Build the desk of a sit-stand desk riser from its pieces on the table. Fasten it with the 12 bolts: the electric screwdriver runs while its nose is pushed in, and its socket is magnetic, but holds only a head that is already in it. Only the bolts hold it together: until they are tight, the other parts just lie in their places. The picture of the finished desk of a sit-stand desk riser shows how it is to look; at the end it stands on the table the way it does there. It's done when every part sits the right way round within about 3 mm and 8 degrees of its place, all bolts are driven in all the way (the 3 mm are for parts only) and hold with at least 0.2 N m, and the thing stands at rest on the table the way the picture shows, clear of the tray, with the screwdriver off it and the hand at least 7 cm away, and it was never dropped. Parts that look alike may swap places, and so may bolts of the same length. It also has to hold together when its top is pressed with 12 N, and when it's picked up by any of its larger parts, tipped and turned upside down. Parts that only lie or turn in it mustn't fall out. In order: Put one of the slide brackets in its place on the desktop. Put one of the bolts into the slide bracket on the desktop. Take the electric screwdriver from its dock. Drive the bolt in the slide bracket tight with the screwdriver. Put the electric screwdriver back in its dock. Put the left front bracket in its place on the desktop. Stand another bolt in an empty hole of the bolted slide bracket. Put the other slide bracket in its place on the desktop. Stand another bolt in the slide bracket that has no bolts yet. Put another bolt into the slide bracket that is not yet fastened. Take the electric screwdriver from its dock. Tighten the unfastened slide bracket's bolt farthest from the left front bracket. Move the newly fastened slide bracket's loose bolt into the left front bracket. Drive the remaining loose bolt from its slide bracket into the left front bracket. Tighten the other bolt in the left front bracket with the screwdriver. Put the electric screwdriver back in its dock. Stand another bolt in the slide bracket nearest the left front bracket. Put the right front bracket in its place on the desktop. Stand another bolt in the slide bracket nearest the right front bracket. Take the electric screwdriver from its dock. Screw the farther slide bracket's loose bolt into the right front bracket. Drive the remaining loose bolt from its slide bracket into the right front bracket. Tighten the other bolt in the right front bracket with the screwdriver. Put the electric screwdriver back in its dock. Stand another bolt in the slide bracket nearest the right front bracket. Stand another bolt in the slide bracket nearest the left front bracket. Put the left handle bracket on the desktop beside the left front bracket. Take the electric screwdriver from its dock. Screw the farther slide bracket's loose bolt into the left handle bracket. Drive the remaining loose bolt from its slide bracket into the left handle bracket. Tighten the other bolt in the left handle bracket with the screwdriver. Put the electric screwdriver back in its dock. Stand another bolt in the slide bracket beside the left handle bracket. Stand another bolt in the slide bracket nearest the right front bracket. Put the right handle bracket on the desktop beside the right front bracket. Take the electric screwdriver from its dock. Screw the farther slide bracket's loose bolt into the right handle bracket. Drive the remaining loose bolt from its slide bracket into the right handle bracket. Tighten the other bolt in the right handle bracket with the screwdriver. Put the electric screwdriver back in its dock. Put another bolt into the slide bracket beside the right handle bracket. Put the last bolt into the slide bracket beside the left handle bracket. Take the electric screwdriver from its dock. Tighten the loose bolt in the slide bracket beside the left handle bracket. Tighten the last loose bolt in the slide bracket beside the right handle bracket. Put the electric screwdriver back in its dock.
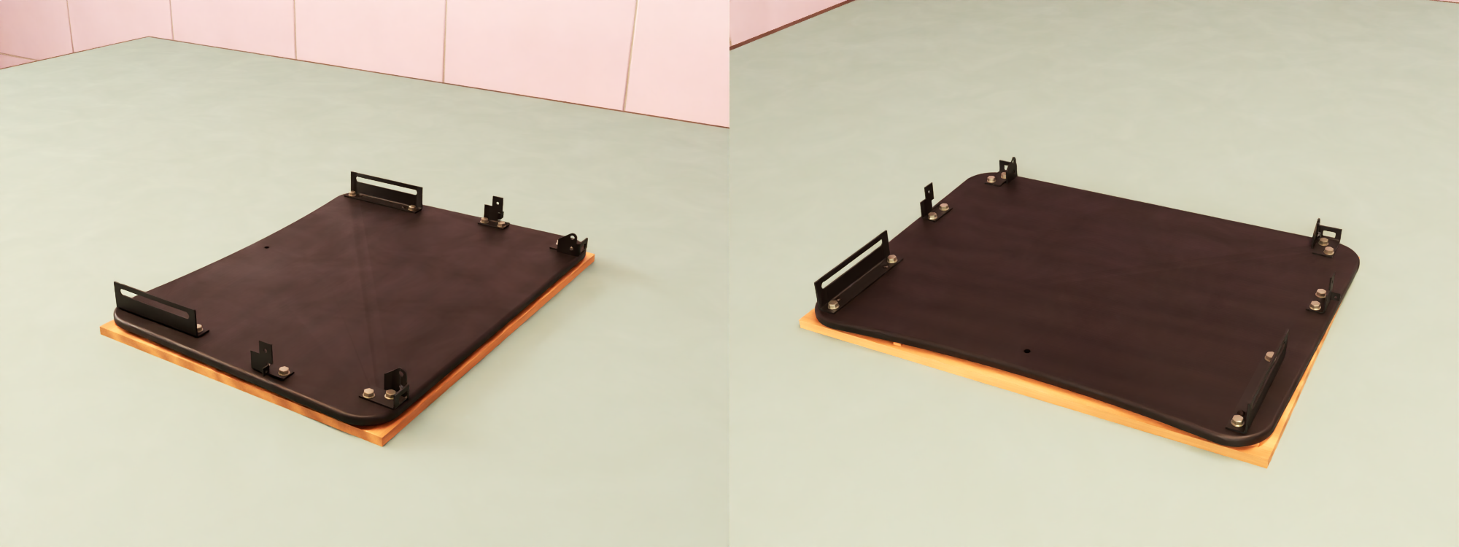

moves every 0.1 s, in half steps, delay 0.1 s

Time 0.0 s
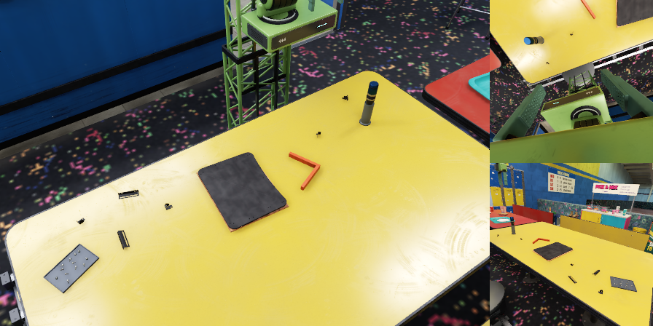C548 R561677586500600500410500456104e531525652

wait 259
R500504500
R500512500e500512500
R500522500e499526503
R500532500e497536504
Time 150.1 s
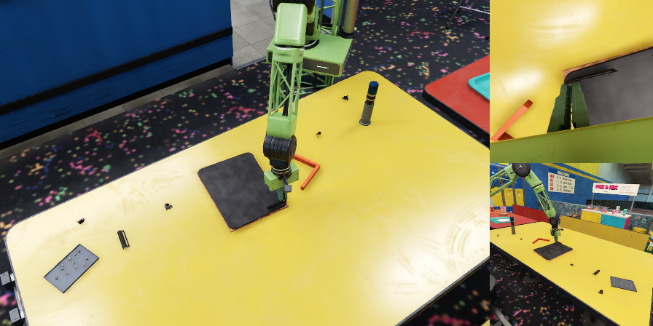C548 R524805476507599486410500456005e531645546

hold
R500502500
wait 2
R498502501
R497502499
R499502498
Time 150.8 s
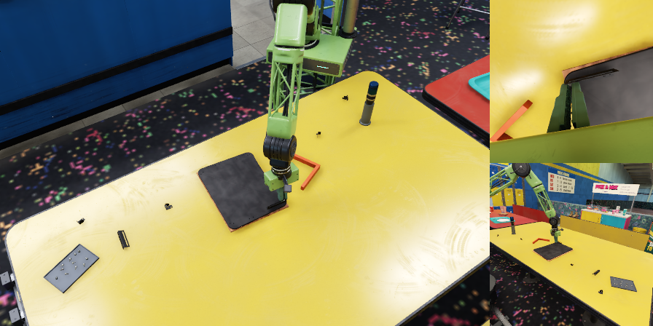C548 R524805476507599486410500456005e531646546

R499504498
hold
R499502498
hold
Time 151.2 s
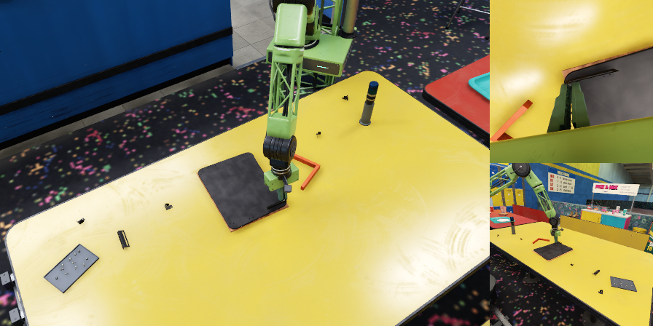C548 R524805476507599486410500456005e531646546

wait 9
R499500498
hold
hold
hold
R500500500500500500514
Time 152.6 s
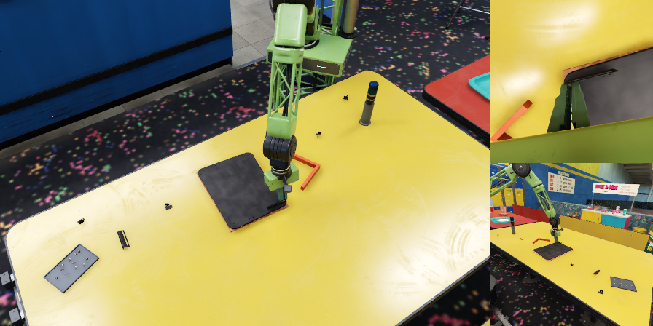C548 R524805476507599486410500456005e531646546

R500500500500500500504
hold
hold
hold
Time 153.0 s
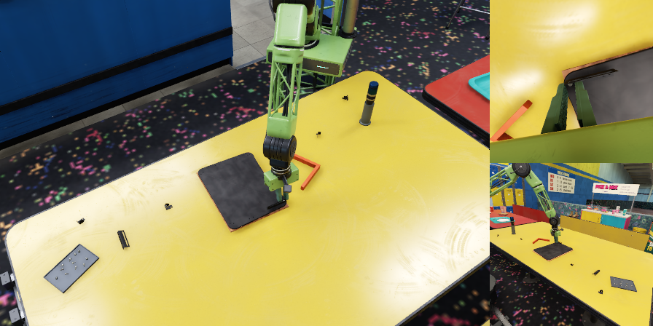C548 R524805476507599486410500456009e531646546

hold
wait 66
R500490500
R500474500
R500456500
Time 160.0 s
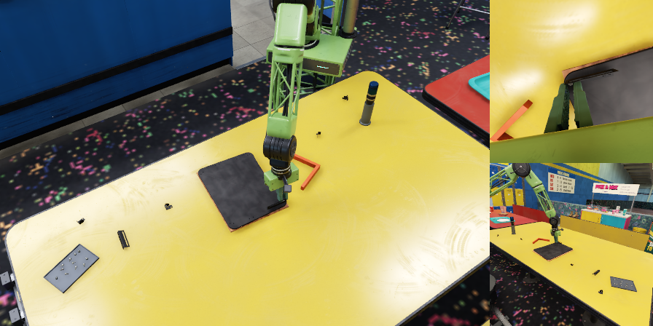C548 R524804476507599486410500456010e531645546

R500444500
R500434500
R500430500
R500440500
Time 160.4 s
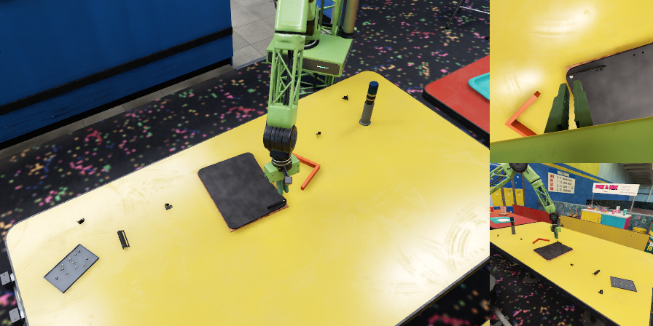C548 R524793476507599486410500456010e532637552

R499458503
R500476500
hold
R500500500
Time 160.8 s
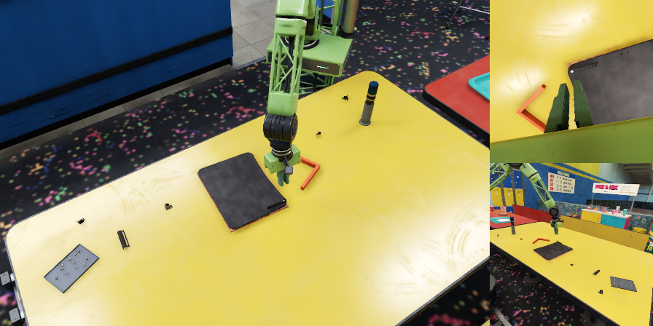C548 R524783476507599486410500456010e533631557

hold
hold
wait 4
B495503502
B487509505
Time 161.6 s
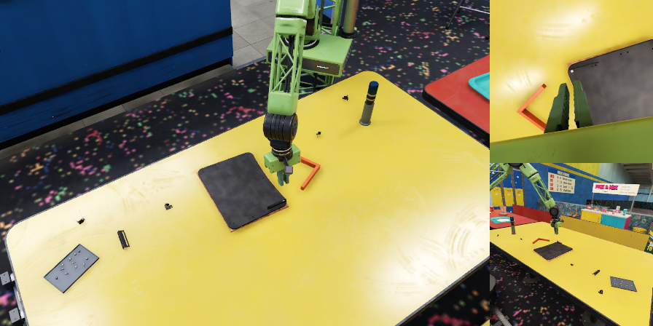C548 R524783476507599486410500456010e533631557

B477518510
B468525514
B461530517
B456535519
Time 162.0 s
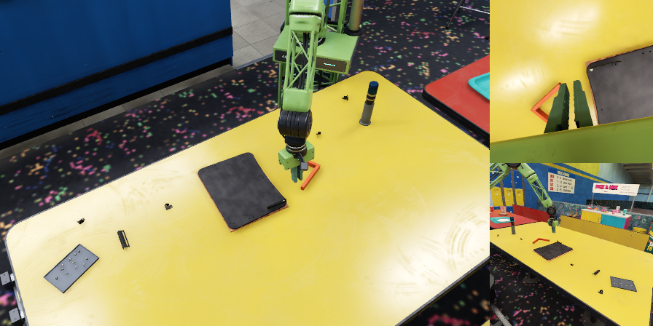C548 R539783481508599487412501453010e546631562

B452539520
B450541521
B451542521
B455542521
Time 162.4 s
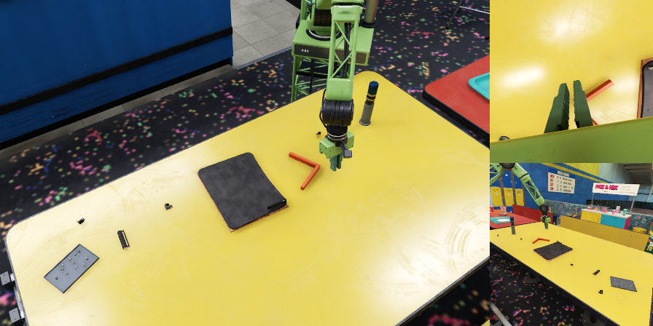C548 R575783494508599487415500448010e577631575

B459539519
B464533517
B472527513
B481520509
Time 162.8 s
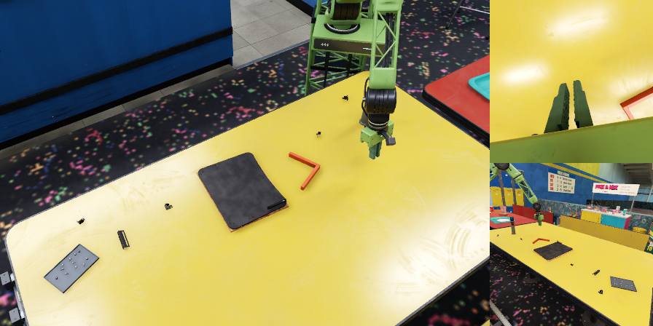C548 R609783507509599487418500443010e606631587

B489512505
hold
hold
hold
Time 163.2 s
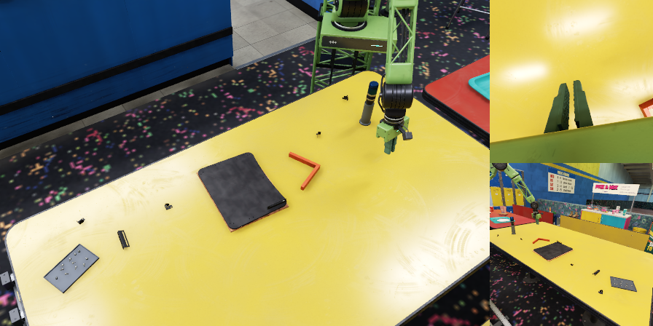C548 R620783511509599488419500442010e616631592

hold
hold
hold
hold
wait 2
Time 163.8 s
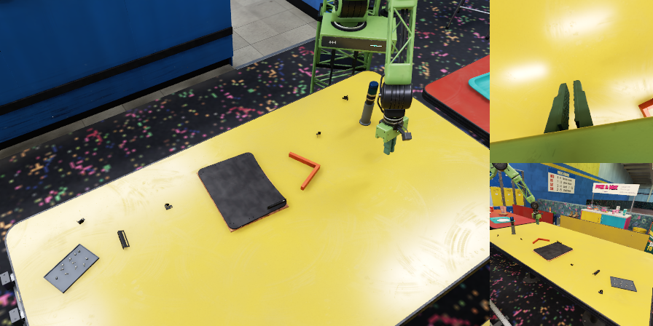C548 R620783510509599488419500442010e616631591

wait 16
R500500500500500500505
R500492504
R498480510498498501503
R498462523496494502500
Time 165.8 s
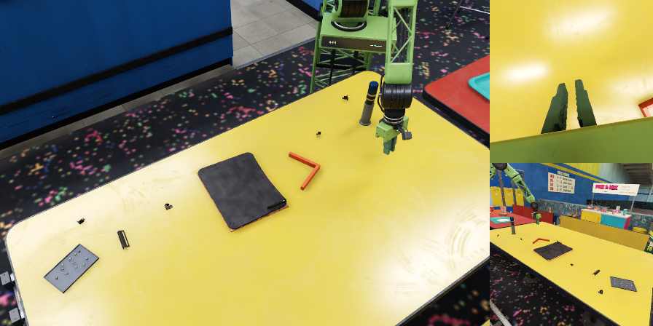C548 R620782511509599488419500442019e616631592

R498446538496490502508
R499434549497486504500
R498432556497484504508
R499434563497484504500
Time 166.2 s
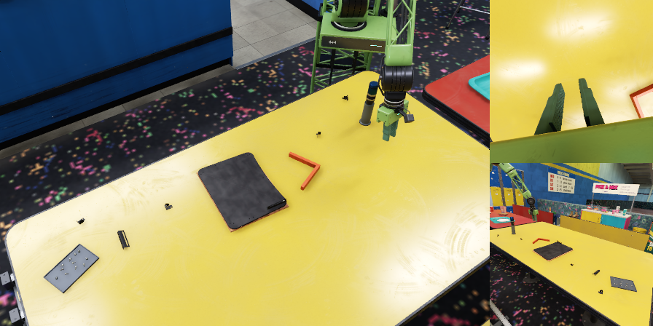C548 R619770520508599485424497435031e616621601

R496434566497484504509
R497436568498482505500
R496440571500482504510
R498446574501480506500
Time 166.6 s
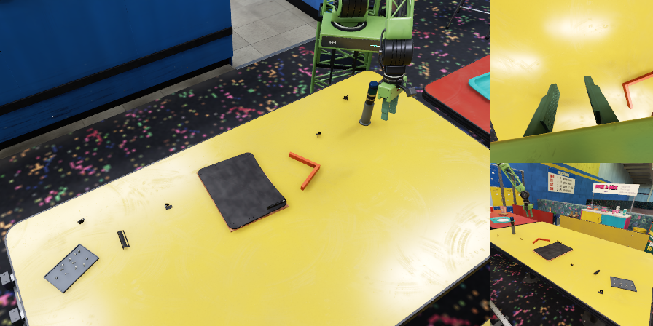C548 R619756534507598484433493426049e616607617

R500454578501480506507
R500464584503478505500
R496472588505478506500
R497484590506478508500
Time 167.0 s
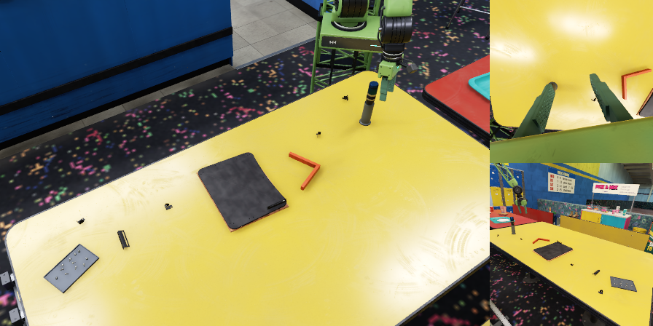C548 R619746552505599486446491416064e617596633

R500494593508476507500
R499506591512476506500
R497518590514478507500
R496530575514482507500
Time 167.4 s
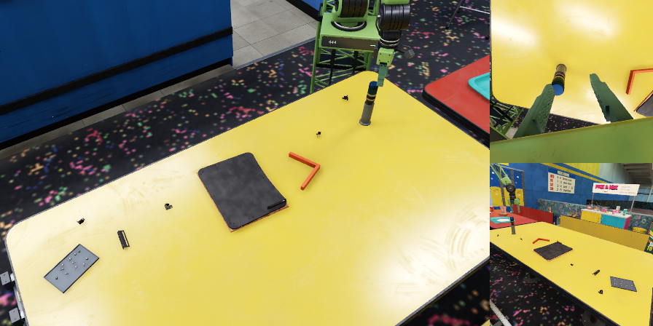C548 R618746571502600492462494408064e618590644

R498538556512486503500
R498540532510492502500
R497534512
R499522503502498499500
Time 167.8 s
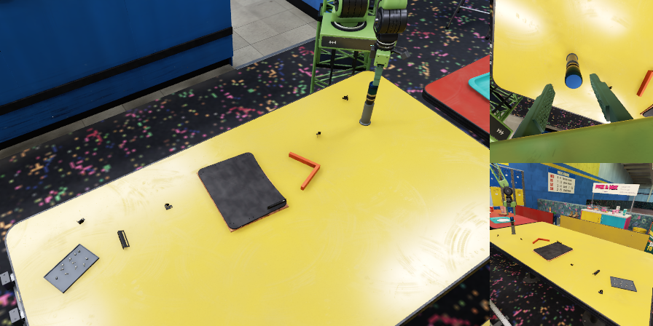C548 R618754582500600500470500404064e618591642

hold
hold
hold
hold
hold
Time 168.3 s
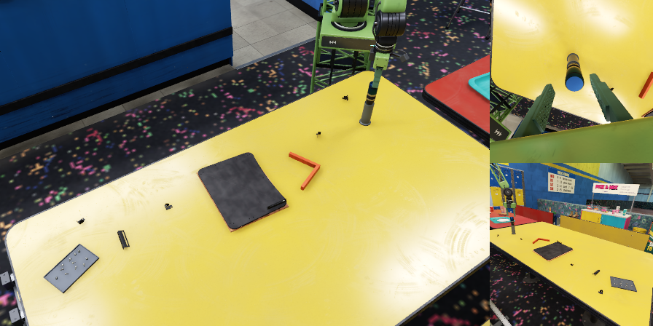C548 R618756582501600500471500404064e618592639

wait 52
R500502500500500500494
R497510499
R494522496500500500488
R492538497
R495552498500500500497
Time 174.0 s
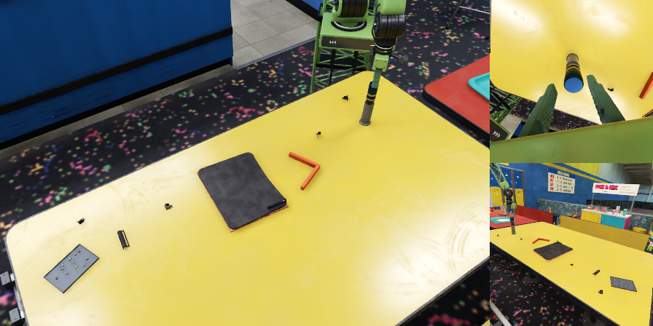C548 R617758582501600500471500404051e618593637

R497554499
R500550500500500500497
R501540502
R500532500
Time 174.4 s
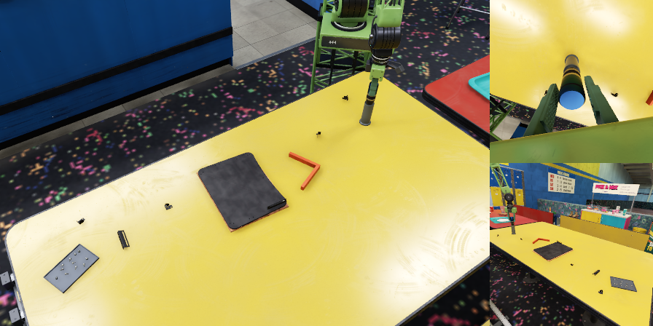C548 R616769581501600500471500404046e617600627

R500520500
hold
hold
R500498500500500500460
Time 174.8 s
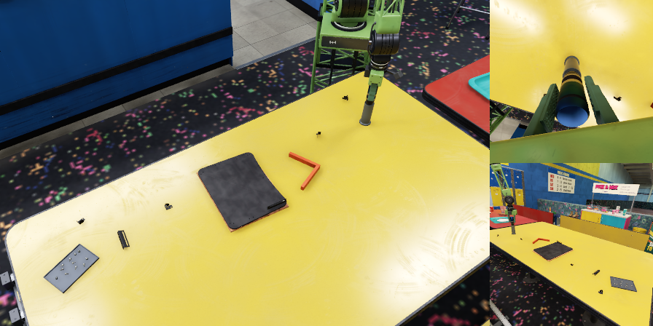C548 R616774581501600500471501404046e617603623

R500500500500500500460
R500500500500500500460
hold
hold
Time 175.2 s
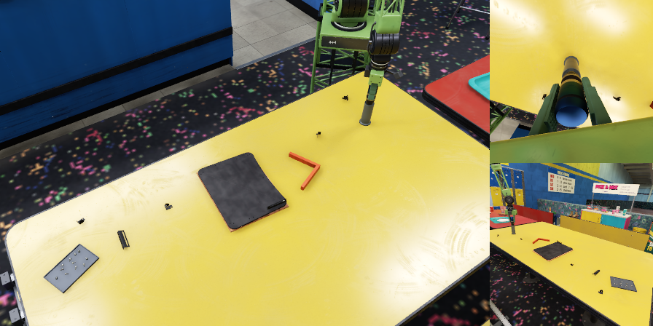C548 R616773581501600500471500404036e617602623

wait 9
R499490503
R498476501
R498452501
R500430500
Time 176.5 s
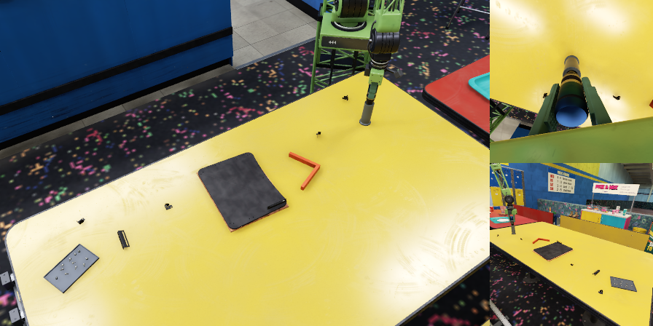C548 R616771581501600500471501404036e617601625

R500418500
R500418500
R500424500
R500428500
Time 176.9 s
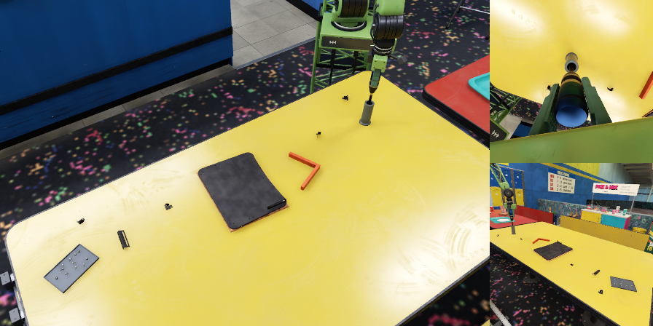C548 R616755581501600500471501404036e617592639

R500444500
R499460498
R501478497
hold
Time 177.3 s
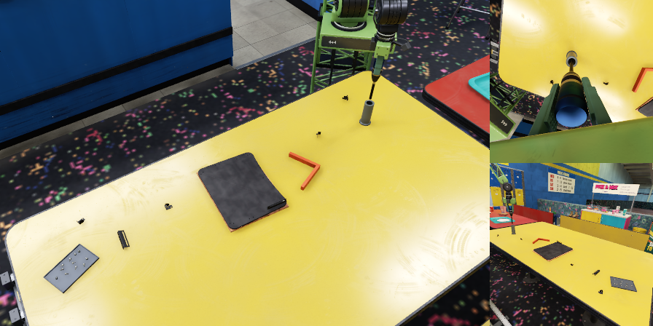C548 R616743581501600500471500404036e617587650

hold
hold
hold
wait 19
R492492493
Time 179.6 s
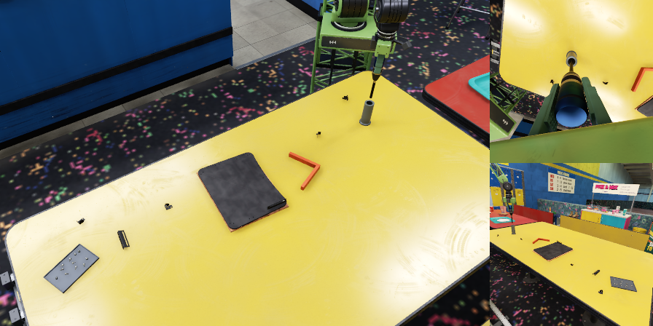C548 R616742581501600500471501404036e617587650

R484484481498498501500
R471476463496496502500
R460472448496492502500
R447472436497490499500
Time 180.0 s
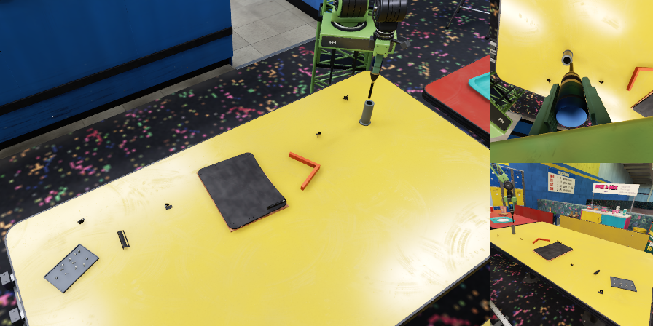C548 R613739577500600499472499404036e616587650

R440472429497490499500
R437474428496490502500
R437476428497488504500
R437480428499486503500
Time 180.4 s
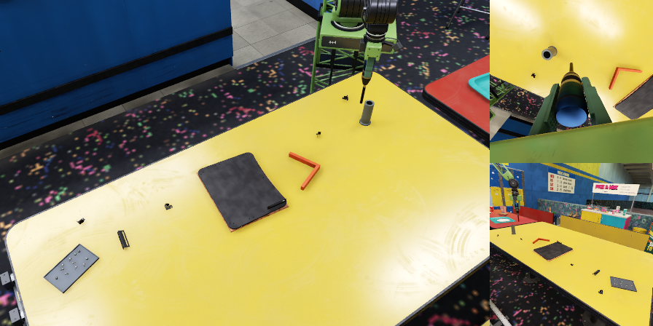C548 R600734563500600497480498402036e609589646

R436484426500486500500
R434490427500486500500
R436494426498486501500
R439500427499486503500
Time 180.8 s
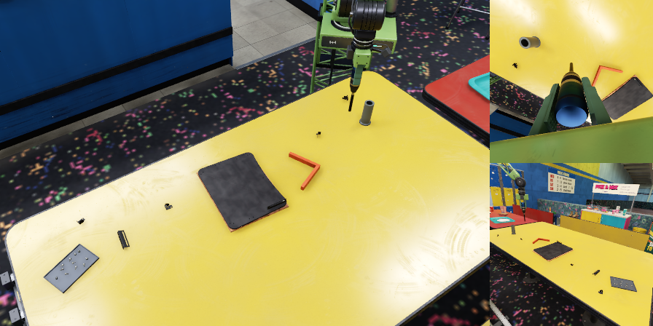C548 R586730547500600498491498400036e602594637

R440502429501486502500
R439506427500486500500
R440510429500484500500
R438514430503484501500
